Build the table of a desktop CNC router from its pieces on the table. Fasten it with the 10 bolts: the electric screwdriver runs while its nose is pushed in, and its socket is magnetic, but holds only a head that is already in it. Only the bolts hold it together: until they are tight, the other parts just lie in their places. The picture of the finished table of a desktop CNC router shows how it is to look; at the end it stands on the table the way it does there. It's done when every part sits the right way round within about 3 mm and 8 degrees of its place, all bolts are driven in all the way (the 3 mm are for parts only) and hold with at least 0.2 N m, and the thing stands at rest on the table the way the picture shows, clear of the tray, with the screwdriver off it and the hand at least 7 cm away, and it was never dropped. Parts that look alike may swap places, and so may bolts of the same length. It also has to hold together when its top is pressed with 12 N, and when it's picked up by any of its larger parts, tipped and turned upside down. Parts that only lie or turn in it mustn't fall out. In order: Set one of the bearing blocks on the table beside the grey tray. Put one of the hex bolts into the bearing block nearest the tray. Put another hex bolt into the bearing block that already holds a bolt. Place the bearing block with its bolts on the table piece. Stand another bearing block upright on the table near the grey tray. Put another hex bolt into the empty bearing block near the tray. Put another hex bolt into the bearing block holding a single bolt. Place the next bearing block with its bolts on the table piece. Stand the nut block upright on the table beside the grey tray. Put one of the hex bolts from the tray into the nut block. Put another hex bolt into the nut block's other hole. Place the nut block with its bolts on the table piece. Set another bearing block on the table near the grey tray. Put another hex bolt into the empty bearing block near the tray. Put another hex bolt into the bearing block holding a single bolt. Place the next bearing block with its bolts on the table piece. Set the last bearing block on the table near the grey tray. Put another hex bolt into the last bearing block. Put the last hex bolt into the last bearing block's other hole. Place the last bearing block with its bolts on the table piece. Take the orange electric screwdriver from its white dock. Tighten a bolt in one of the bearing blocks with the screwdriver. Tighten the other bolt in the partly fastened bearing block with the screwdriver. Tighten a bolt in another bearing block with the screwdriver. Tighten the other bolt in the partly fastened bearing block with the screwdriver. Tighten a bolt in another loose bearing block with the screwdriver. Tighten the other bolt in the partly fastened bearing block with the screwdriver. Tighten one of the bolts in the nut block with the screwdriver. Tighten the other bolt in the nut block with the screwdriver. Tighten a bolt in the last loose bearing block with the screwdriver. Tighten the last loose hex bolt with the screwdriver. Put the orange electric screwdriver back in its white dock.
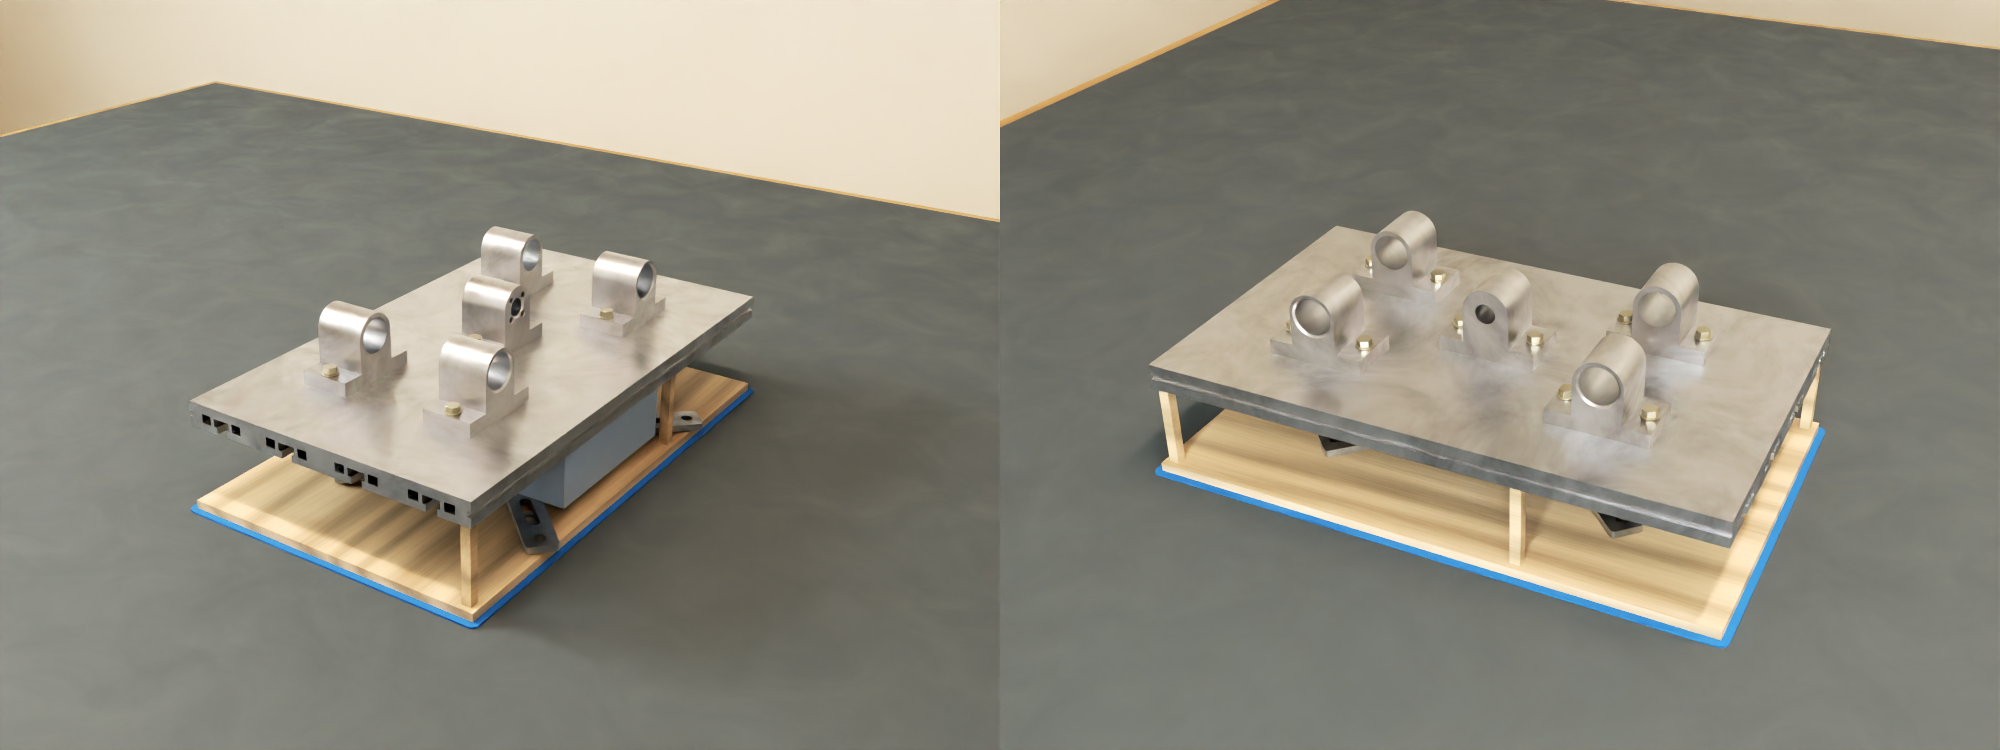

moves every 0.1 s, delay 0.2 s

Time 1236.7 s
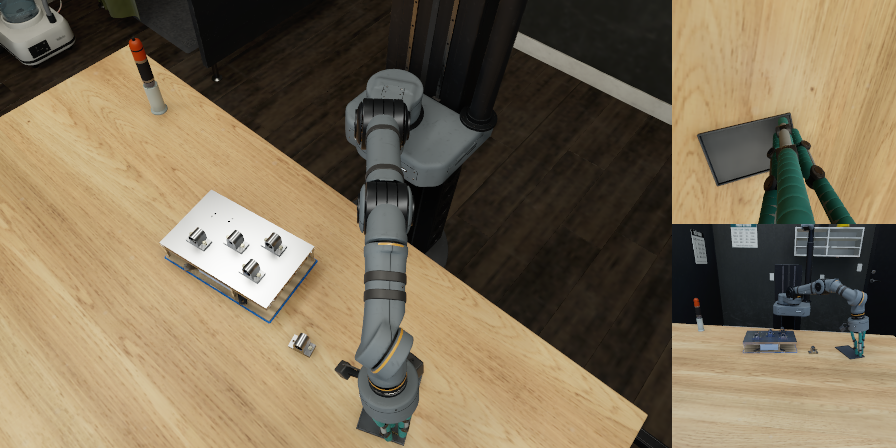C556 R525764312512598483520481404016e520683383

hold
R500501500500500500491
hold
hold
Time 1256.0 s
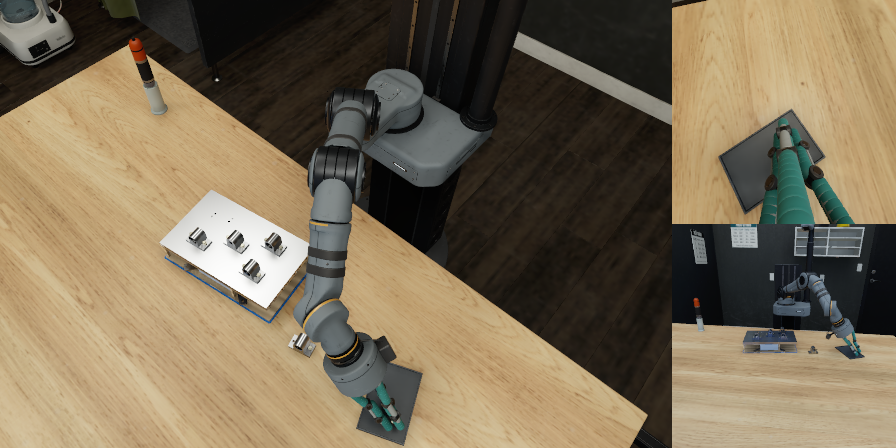C556 R525764317545581461474470408012e500674395

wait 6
Re497508505
hold
hold
R501501500
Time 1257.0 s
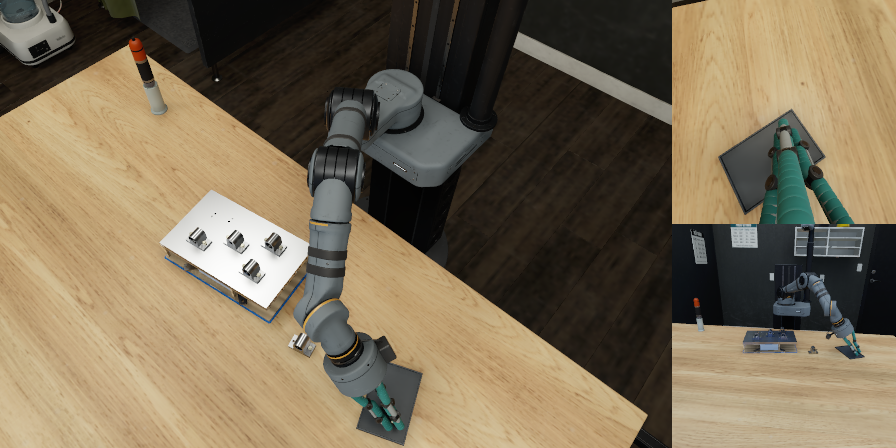C556 R525764317545581461474470408012e499675396

hold
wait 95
R501500500
R501498500
R500490500501502499500
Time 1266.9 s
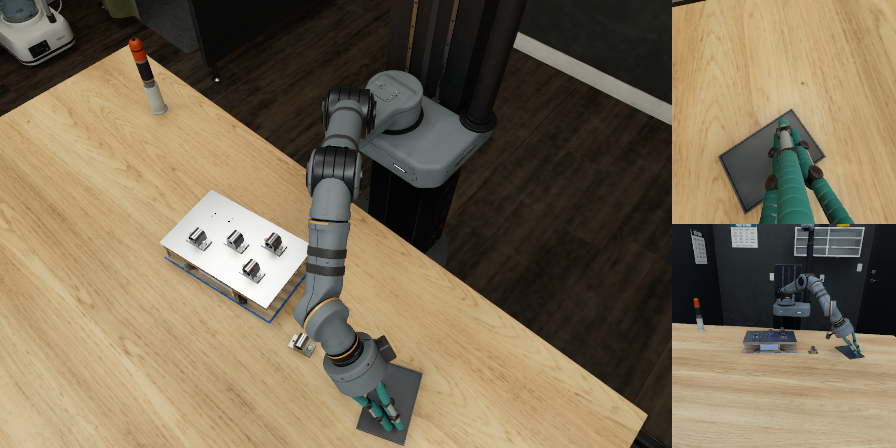C556 R525764317545581461474470408012e499676396

R498481500503504498500
R495469503506510495500
R493459505510516491500
R491456507513521488500
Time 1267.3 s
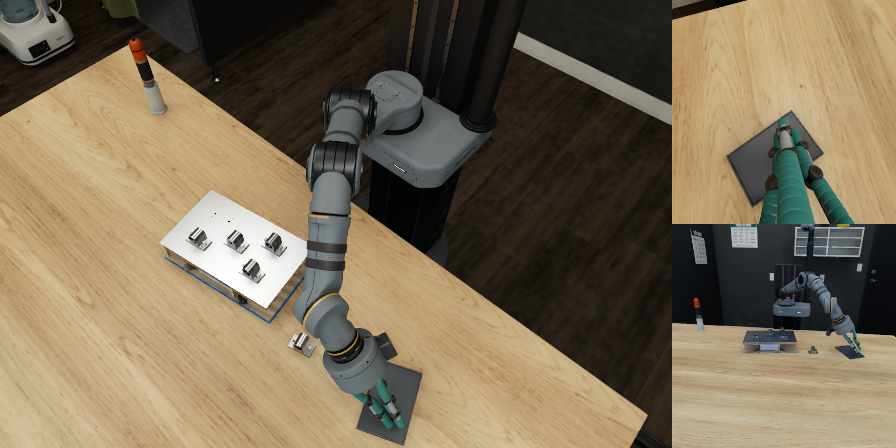C556 R524756317545581462465476409012e499671398

R490457509515524486500
R486463512516525485500
R481469515517525485500
R477477518517525486500
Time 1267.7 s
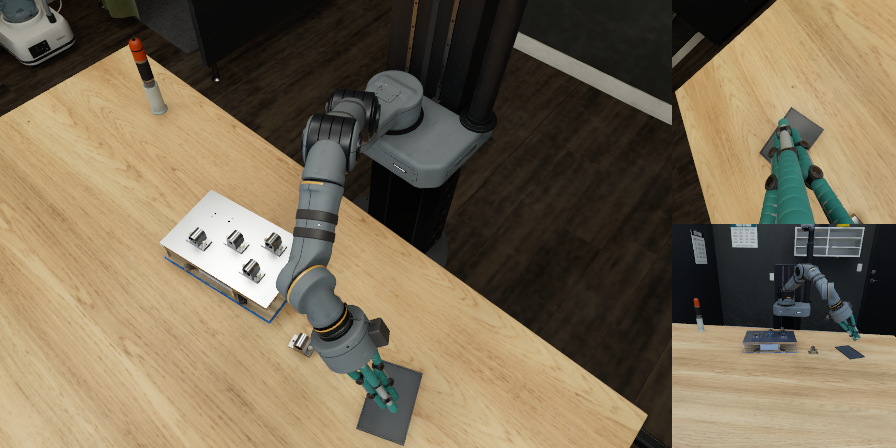C556 R520738321548579462434504425012e497661404

R475484520517525486500
R474489521517525486500
R473493520517524486500
R475495520517524486500
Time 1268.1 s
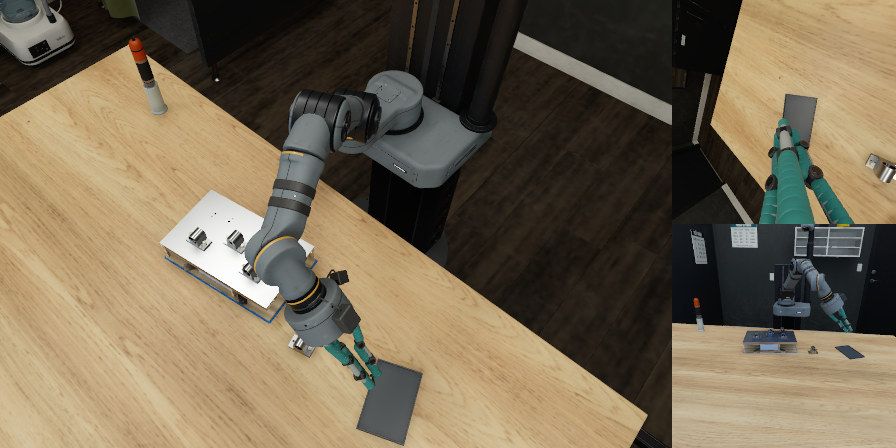C556 R509730330550578463415535460012e491655411

R476497520517524486500
R475499522518524487500
R474501522518523487500
R474503522518523487500
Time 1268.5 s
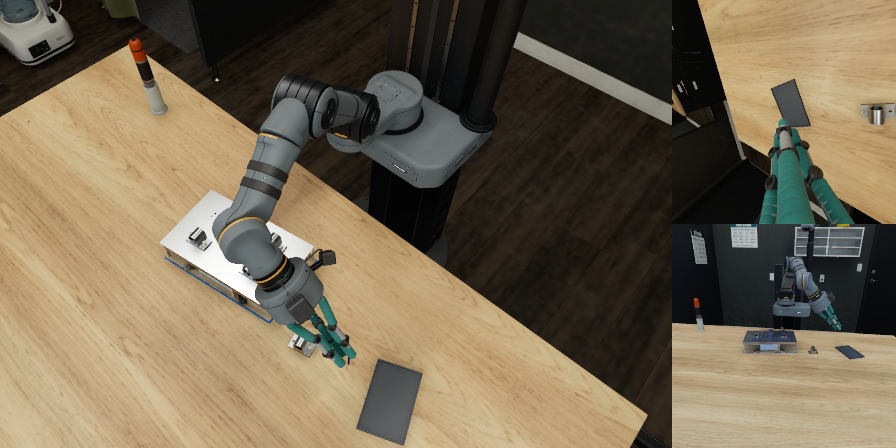C556 R498728339553577463419558504012e485653416

R473505522518524487500
R473507522519524486500
R473510522519523486500
R473516521519523487500
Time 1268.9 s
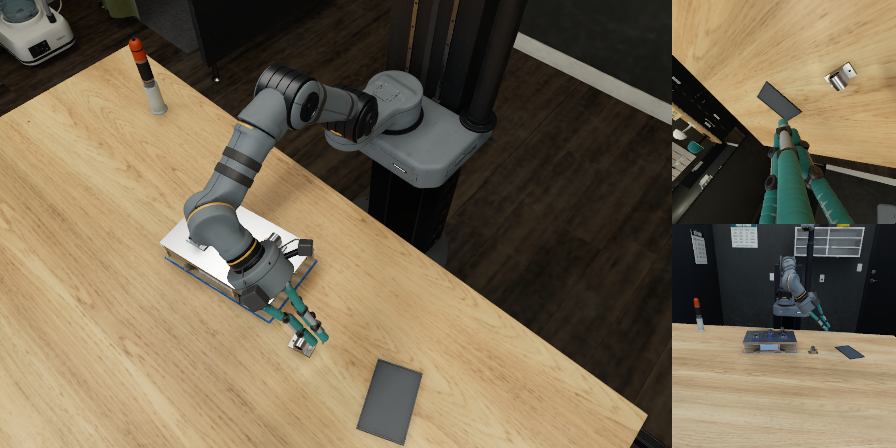C556 R487730349556575464442566547012e477653421

R474522520519523488500
R479530516519522488500
R484538512519522488500
R489544508518521489500
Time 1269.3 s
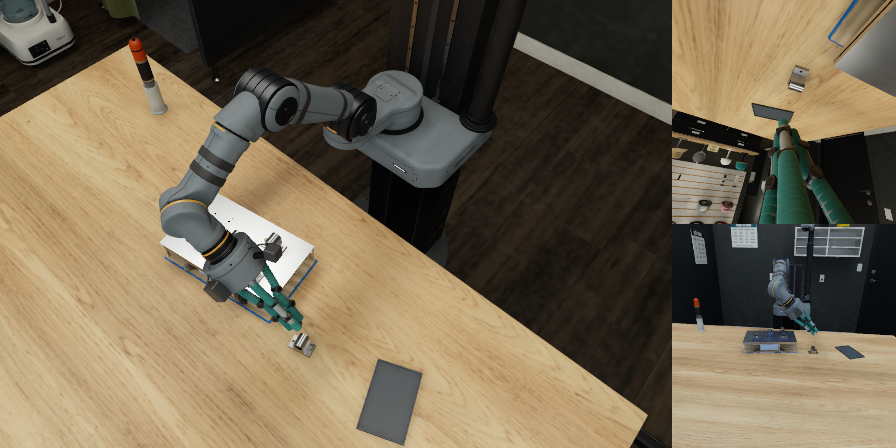C556 R476739358558573465477556580012e468659422

R493545506516518490500
R497536503510512494500
R500523501505506498500
R501512501502503500500
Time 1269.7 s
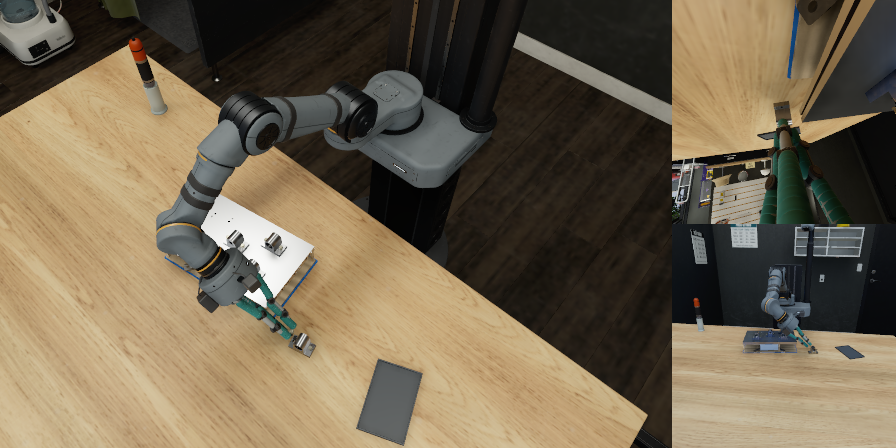C556 R472758361561572466508537593012e462669419

R501506500
hold
hold
hold
